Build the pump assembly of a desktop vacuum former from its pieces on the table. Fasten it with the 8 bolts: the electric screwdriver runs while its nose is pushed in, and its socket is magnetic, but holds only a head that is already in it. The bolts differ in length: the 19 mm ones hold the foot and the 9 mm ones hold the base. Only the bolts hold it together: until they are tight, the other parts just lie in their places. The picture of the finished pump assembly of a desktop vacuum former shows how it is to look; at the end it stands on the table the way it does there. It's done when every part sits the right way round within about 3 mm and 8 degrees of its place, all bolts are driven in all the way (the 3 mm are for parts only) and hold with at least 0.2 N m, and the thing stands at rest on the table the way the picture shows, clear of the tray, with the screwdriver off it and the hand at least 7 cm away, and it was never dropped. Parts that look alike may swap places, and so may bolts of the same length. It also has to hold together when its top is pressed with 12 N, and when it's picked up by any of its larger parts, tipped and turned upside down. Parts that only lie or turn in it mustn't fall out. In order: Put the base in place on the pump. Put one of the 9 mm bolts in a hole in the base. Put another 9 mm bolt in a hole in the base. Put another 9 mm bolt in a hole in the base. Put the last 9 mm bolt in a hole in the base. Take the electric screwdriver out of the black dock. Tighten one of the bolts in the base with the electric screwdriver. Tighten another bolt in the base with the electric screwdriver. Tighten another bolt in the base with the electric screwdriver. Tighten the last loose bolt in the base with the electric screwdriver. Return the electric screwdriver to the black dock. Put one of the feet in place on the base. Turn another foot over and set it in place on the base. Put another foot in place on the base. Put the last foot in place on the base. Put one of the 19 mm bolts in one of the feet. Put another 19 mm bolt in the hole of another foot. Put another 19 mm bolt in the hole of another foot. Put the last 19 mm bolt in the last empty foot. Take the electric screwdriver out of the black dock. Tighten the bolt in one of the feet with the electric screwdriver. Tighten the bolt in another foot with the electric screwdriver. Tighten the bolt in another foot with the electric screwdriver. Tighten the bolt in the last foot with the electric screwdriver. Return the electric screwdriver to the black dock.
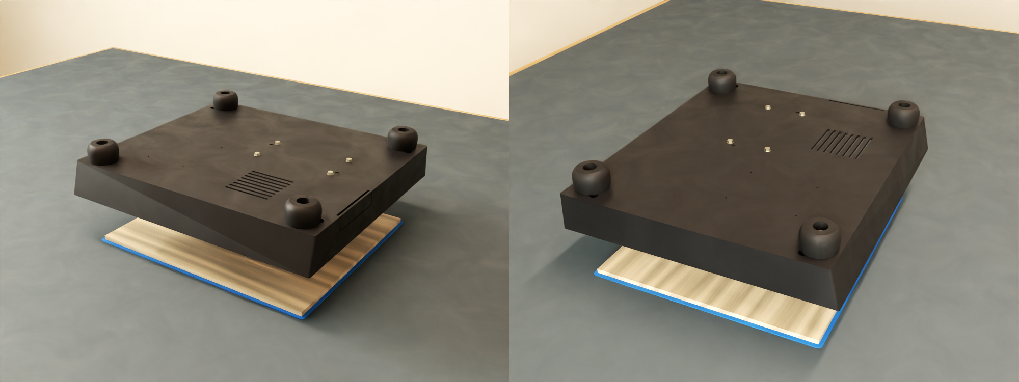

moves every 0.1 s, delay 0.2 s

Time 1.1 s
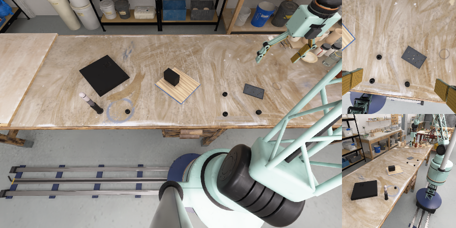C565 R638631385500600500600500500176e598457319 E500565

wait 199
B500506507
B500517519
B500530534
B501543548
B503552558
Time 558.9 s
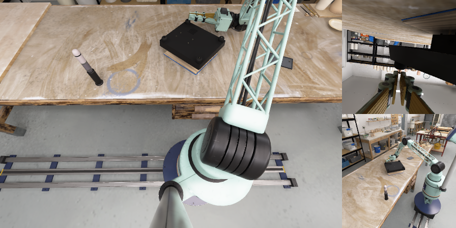C565 R536628479401489500500498400006e595543412 E474565

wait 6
R500499500500501500500
hold
R500499500
hold
hold
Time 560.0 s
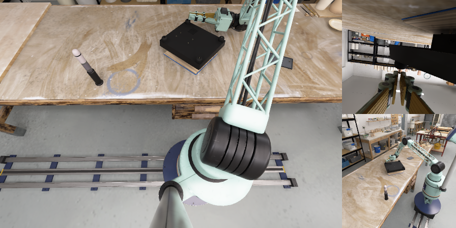C565 R536627480401489501500499400006e595543412 E474565

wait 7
R500501500
R500503500
hold
hold
hold
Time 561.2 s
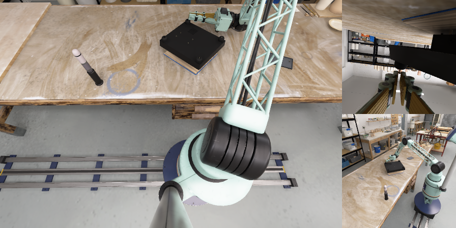C565 R536628480401489501500498400006e595543412 E474565

hold
hold
R500501500500500500500
hold
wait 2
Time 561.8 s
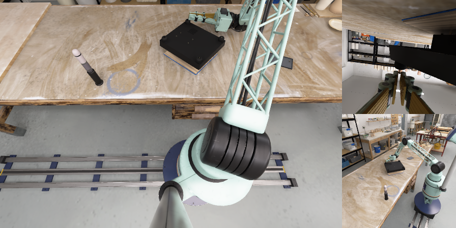C565 R536628480401489501500499400006e595543412 E474565

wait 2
R498500499500499500500
R496499499500498500500
R497499500
hold
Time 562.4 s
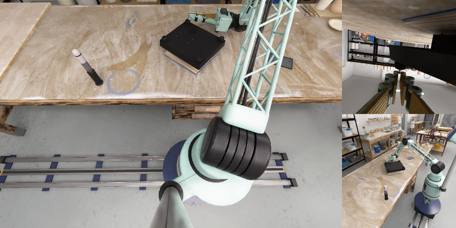C565 R536628479401489500500499400006e595543412 E474565

hold
hold
hold
hold
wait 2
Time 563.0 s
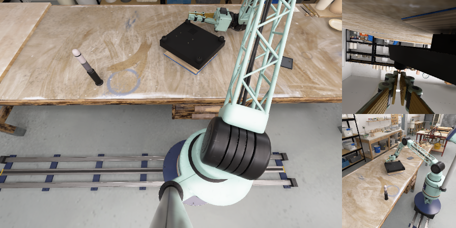C565 R535628479401489499501499400006e594544412 E474565

hold
hold
R499500501500499499500
R499500501500498499500
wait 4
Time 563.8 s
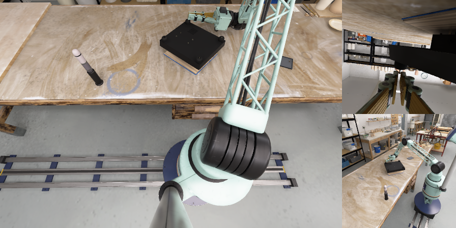C565 R535628480401490497503499400006e594544413 E474565

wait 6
R500501500
R500502500
R500502500
hold
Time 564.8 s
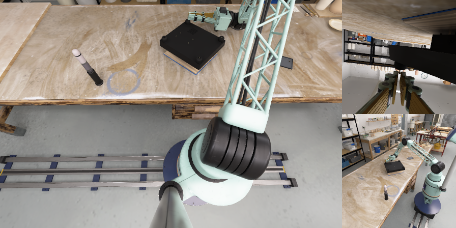C565 R535628480401490497503499400006e594544413 E474565

hold
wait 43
R500501500
R500502500
R500502500
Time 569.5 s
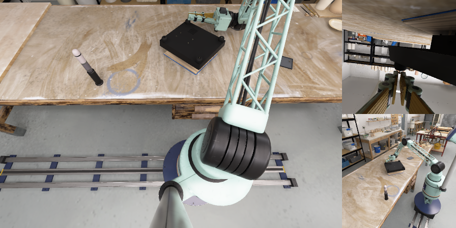C565 R535628480401490497503499400006e594544413 E474565

hold
hold
hold
hold
hold
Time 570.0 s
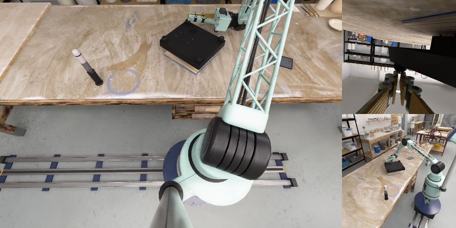C565 R535629480401490497503499400006e594545413 E474565

hold
hold
hold
hold
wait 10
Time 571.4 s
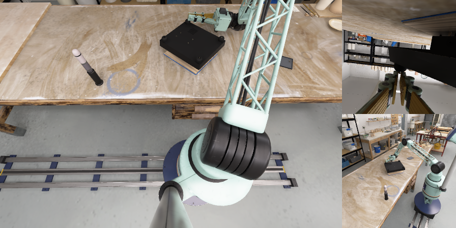C565 R535629480401490497503499400006e594545413 E474565

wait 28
R500500500500500500510
hold
hold
hold
hold
hold
hold
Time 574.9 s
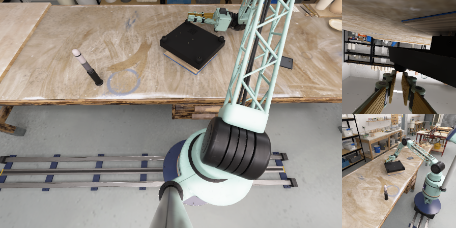C565 R535629480401490497503499400016e594545413 E474565

hold
R500498500
R500491500
R505485498500500498495
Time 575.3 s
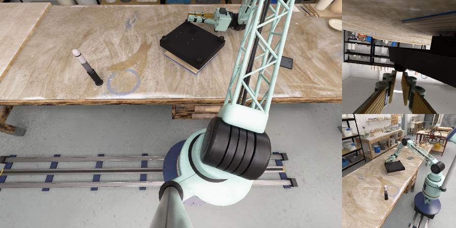C565 R535629480401490497503499400016e594545413 E474565

R519485492501501494500
R535491487502502490500
R548500483503502487506
R553507482504501484500
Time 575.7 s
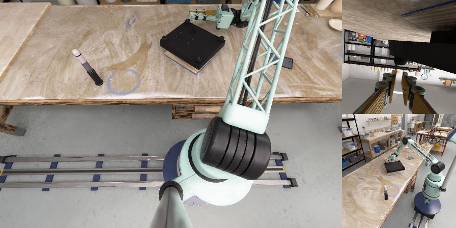C565 R538624478400493498502499400015e595539410 E474565

R555509480504500483500
R554508479505499483500
R553509478505498482500
R552509478506497482500
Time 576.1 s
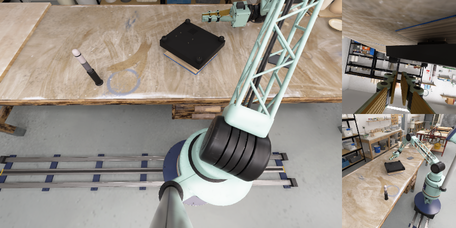C565 R559626471401512502498504400012e608527399 E474565

R552509479506497482500
R552510479505497482500
R553509479505496482500
R553510479505495482500
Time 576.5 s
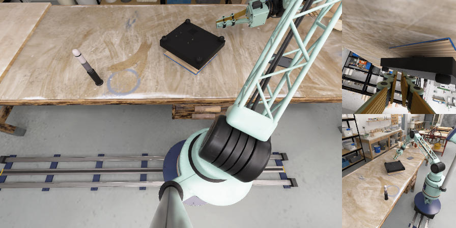C565 R580629461406533503501512401012e617517389 E474565

R554509480505495482500
R553509480504495482500
R553509479503494482500
R553510479503494481500
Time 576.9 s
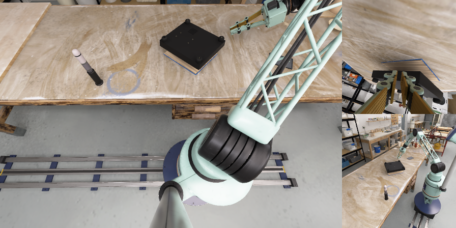C565 R603633453415553503509519402012e623509379 E474565

R555510479503494481500
R555509479502494482500
R556510479501494482500
R555511479501494482500
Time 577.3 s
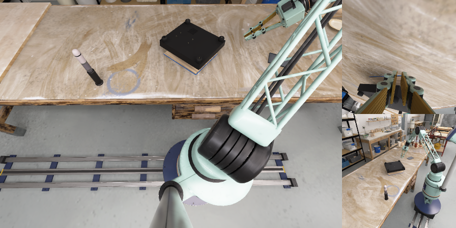C565 R625637444430571501520521404012e626503371 E474565

R555510479501494481500
R554510480501494481500
R554509480500493481500
R555510479500494481500
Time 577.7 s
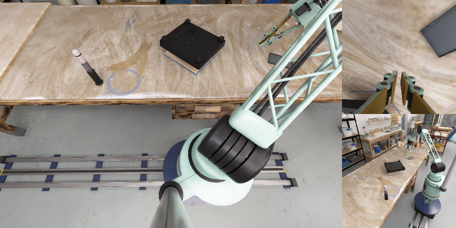C565 R648641434447585499531518407012e629499365 E474565

R554509479500494481500
R552507478501493481500
R550506480501493482500
R547507482500493483500
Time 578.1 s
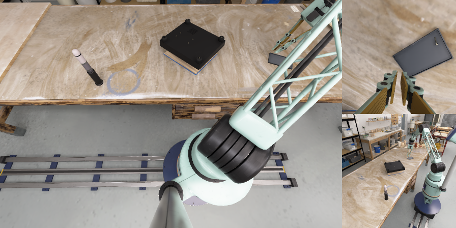C565 R670645425468595497542511410012e631495360 E474565

R539510486500494486500
R530512490500496489500
R517514494
R506515498
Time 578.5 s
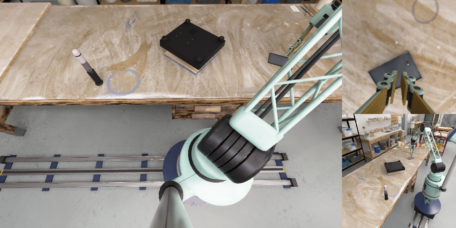C565 R689648418487599496552504415012e633493355 E474565

R501510500
hold
hold
hold
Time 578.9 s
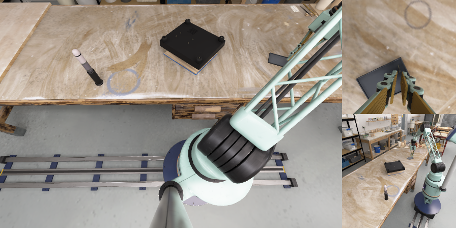C565 R694654416492600496553501415012e634495356 E474565

hold
hold
hold
hold
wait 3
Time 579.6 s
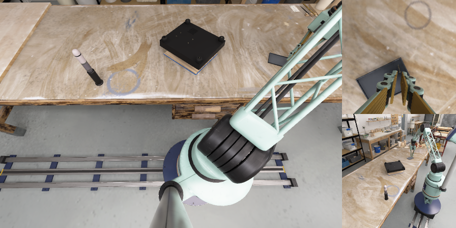C565 R694653416493600496553500415012e634494356 E474565

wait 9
R500499500499496499500
R500497500498492498500
R500493500497484496500
R500490500495477495500
R499492500494475494500
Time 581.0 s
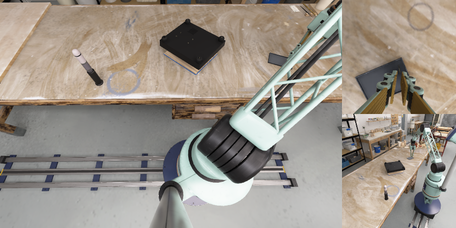C565 R694653416495600494560498420012e633494356 E474565

R499497500494477495500
R500505499496485497500
R500511500498494498500
R500511500
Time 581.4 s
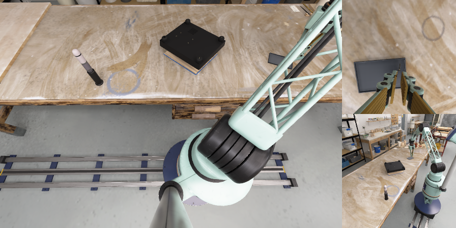C565 R694650416505599487583489445012e628492359 E474565

hold
hold
R500500500
hold
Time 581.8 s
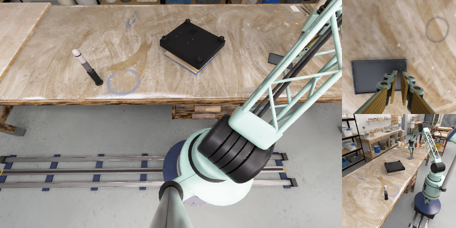C565 R693654416506599486584487447012e628493361 E474565

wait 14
R500503500500502500500
R500506499500504501500
R500509499500504501500
R499509499501504500500
R499506499501503500500
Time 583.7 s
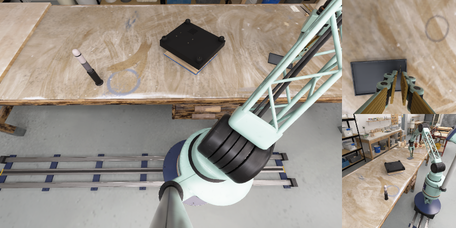C565 R693655416506599486582488444012e628494361 E474565

hold
hold
hold
R500502500499500500500
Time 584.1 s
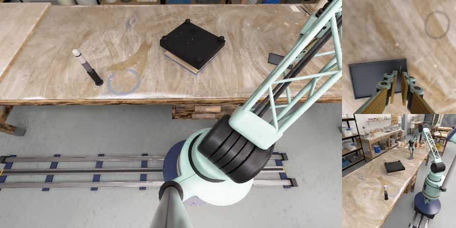C565 R693657415505599487580488441011e629495361 E474565

hold
hold
hold
hold
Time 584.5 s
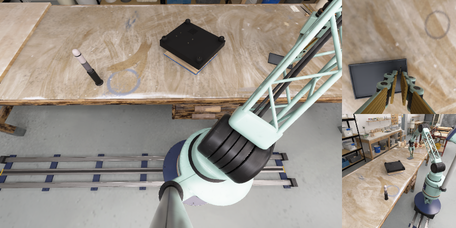C565 R693657415504599486580488441012e629495362 E474565

R500502500500500500496
hold
R500502499
hold
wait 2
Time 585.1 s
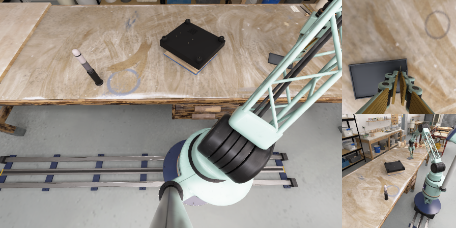C565 R693657415504599487580489441007e629495361 E474565

R500502500499500500497
hold
hold
hold
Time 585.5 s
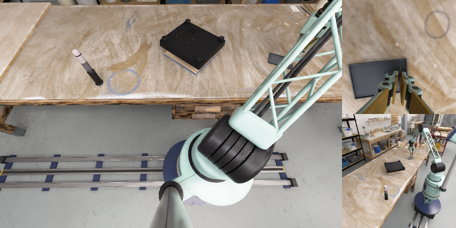C565 R693657415505599486580488441006e629495361 E474565

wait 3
R499500500500496500500
R497497500500492500500
R497497500500491500500
R498500500500492500505
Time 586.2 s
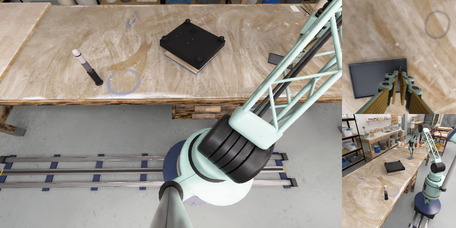C565 R693657415505599486581488442006e629495361 E474565

R499503499
hold
hold
hold
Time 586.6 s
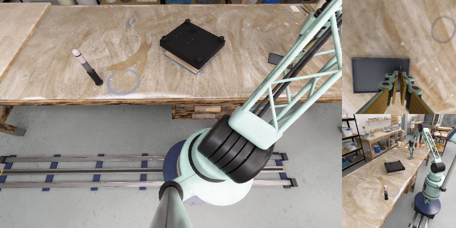C565 R692657415506599487587488451007e628494361 E474565

hold
R500500500500500500503
R500500500501501502500
R500501500503502504500
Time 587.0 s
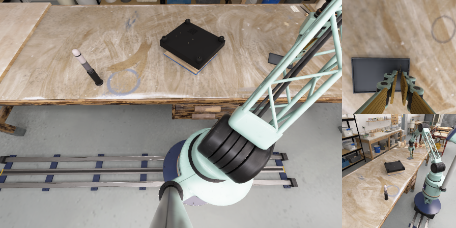C565 R692657415506599487586488451011e628494361 E474565

R501501499504503505500
R501501500505504506500
R501502500504504505500
R501502500503502504500
